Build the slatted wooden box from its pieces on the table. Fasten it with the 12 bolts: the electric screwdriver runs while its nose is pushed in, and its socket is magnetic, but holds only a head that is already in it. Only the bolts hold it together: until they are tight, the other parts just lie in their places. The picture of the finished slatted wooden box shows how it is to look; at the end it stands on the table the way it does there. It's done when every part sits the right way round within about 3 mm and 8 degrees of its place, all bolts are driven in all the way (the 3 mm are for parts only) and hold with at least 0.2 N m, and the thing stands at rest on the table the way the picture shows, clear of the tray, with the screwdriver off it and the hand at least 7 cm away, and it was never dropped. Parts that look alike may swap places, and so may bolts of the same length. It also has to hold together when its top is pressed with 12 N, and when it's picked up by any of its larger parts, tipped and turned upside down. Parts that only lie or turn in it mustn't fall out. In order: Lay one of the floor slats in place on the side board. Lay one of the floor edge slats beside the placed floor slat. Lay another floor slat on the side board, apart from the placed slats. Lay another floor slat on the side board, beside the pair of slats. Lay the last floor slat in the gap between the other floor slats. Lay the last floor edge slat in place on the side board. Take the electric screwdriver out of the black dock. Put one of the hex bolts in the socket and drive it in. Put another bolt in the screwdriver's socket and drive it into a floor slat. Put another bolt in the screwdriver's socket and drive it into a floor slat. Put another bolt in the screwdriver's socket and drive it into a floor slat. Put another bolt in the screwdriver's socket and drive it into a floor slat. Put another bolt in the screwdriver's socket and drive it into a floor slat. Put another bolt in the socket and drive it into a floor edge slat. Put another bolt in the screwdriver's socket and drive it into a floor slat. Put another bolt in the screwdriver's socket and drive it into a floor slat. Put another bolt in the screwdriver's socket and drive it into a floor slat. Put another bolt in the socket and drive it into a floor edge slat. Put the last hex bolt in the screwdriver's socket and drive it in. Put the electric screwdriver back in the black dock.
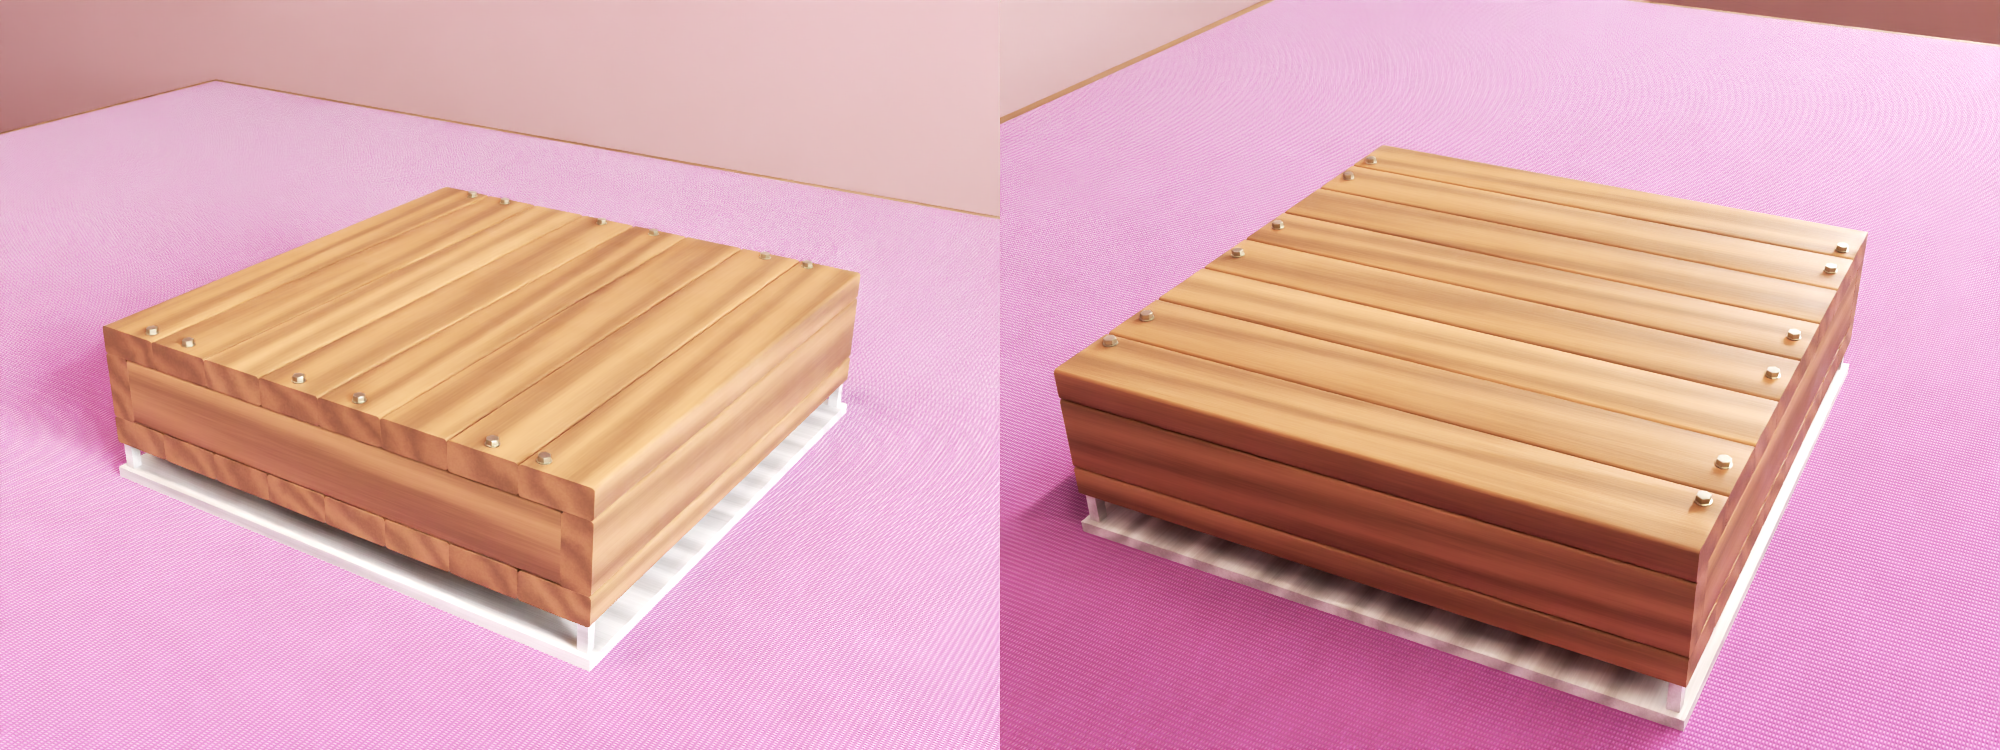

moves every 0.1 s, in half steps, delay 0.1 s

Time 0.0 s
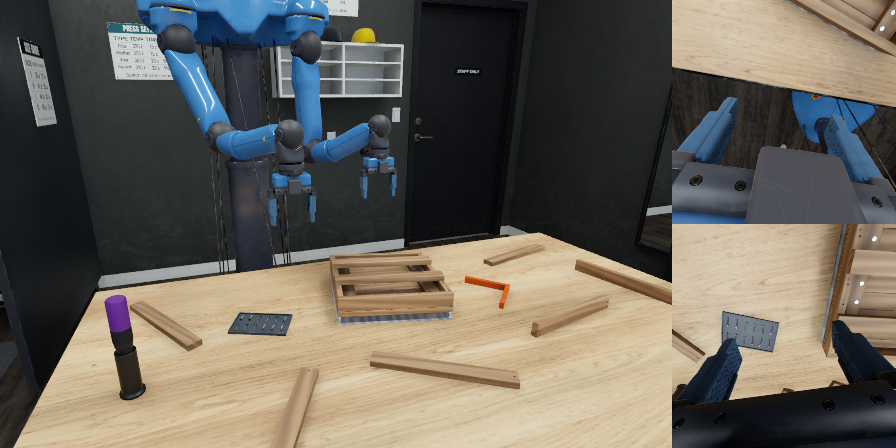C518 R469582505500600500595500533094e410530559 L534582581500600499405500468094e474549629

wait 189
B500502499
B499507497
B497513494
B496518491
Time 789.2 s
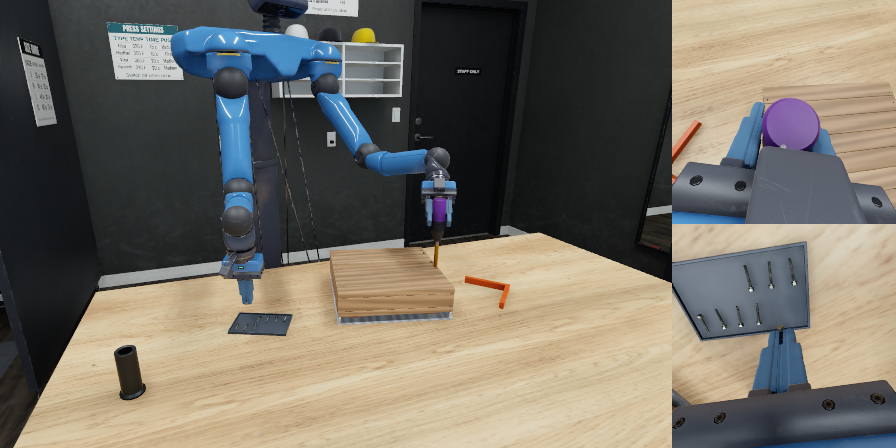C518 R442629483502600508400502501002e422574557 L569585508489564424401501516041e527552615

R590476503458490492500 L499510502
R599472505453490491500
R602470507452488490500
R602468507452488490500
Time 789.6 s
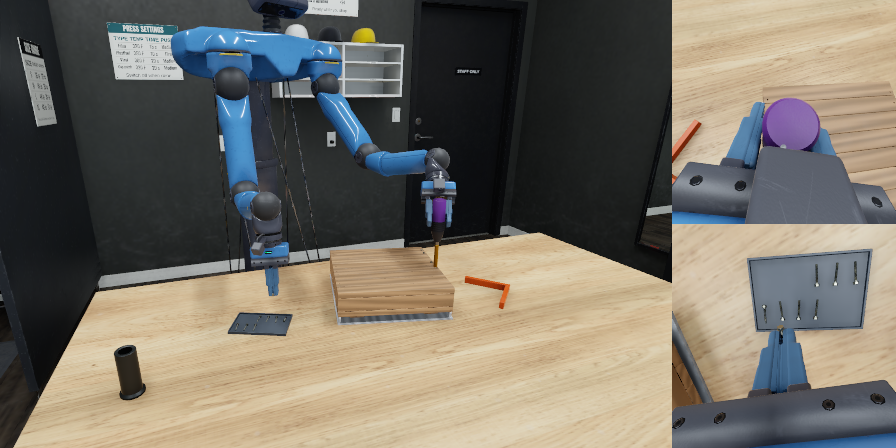C518 R463623484508597476401506491002e423578570 L569585508489564424401501516041e527552616

R597468506452488490500 L499510502
R597468506452488490500
R599468505452488490500 L500510500
R600468503452488490500 L500510500
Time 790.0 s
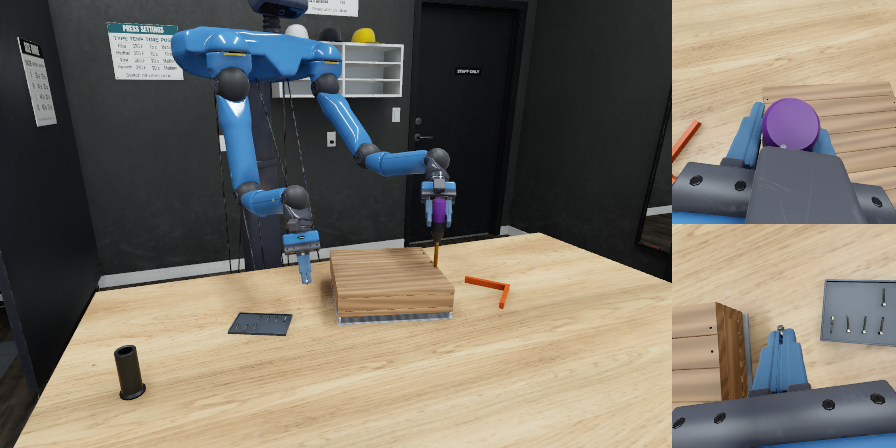C518 R487615485520578441403508478002e423580579 L569585508489564424401501516041e527552616

R600466503452488490500 L500510500
R600466506452488490500 L498512499
R600466506452488490500
R596466508455488492500
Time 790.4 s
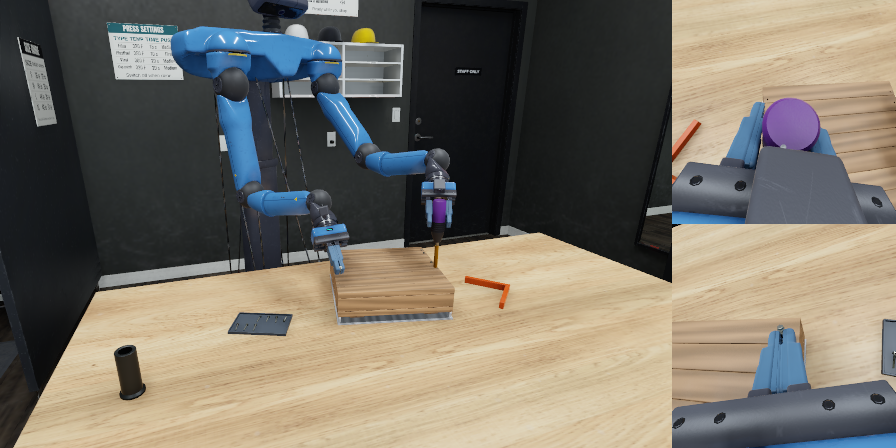C518 R506608487529554421405505469002e426580581 L569585508489564424401501516041e527552616

R586470508462488493500 L500510500
R566478507469492493500
R542486505480494497500
R524490502488496498500
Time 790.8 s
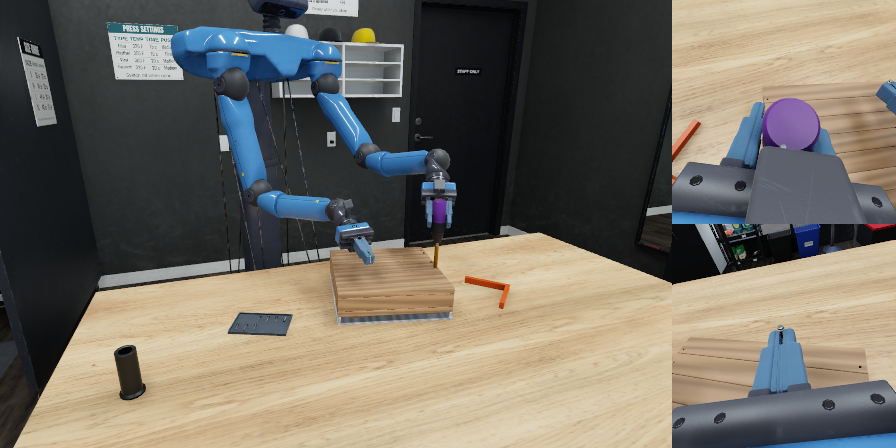C518 R523602488537529412408501461002e432578579 L569585508488564424401501516041e527552616

R510496500
hold
hold
hold
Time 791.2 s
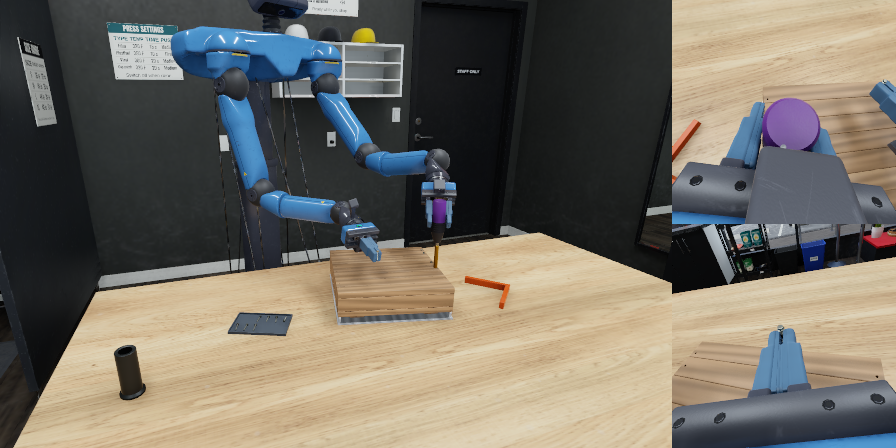C518 R525601489538526412408500460002e433578579 L569585508489564424401501516041e527552616

hold
hold
hold
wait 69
L499506502
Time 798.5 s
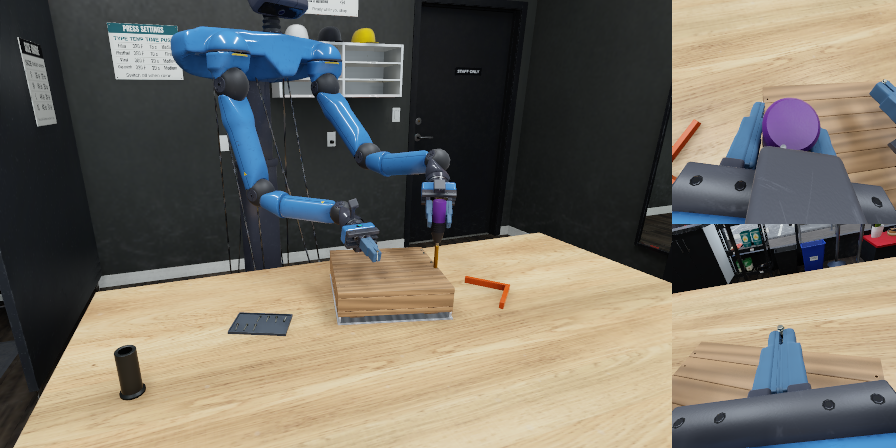C518 R525601489538526412408500460002e433578579 L569585508489564424401501516041e527552616

L499502502
L497494500
L496484499
L487472494500502500500
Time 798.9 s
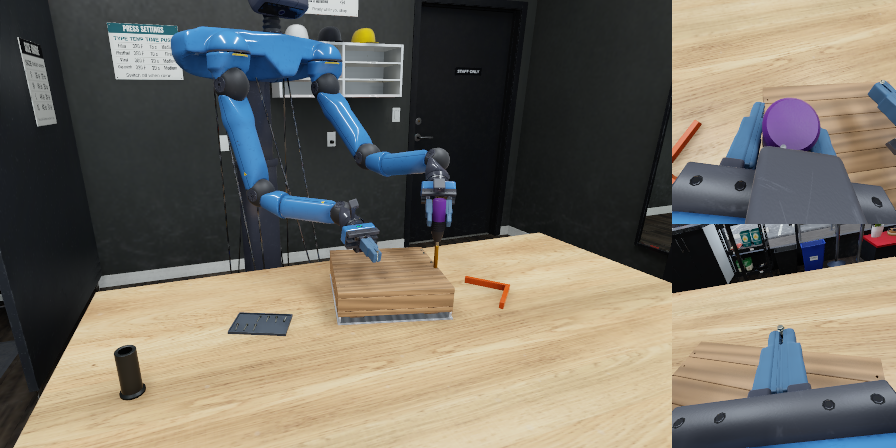C518 R525602488538527412408500460002e433578579 L569584508489564424401501516041e527553616

L474458487499506502500
L455456479499510502500
L438454468500514500500
L424454460500518500500
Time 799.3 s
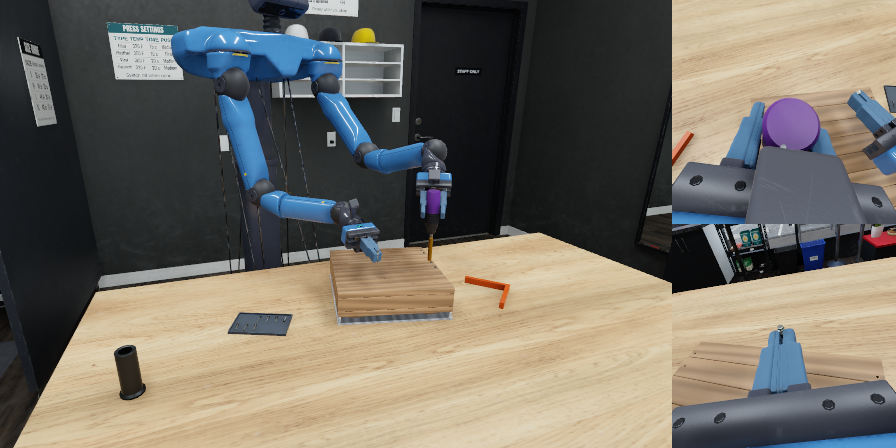C518 R525601489538527412408500460002e433578579 L559576503483564425403501523041e525551612

L421454455500518500500
L420456456500518500500
L419456460500518500500
L418458462499520502500
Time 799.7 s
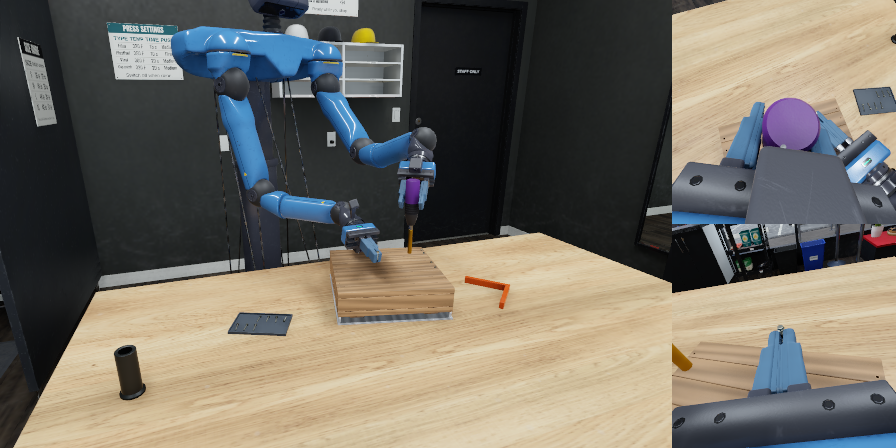C518 R525602488538527412408500460002e433578579 L539565492471564429407501538041e521545604

L418458462499520502500
L428464465500516500500
L440472470500512500500
L459486480500510500500
